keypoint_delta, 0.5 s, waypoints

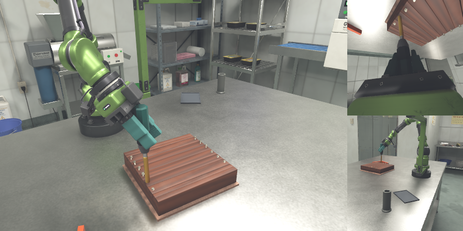R -53 258 463, 62 78 -13, 20 0 98, 33. Camera 432, -1 41 91, 100 2 0

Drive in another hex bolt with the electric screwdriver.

R500496500507500532494500468
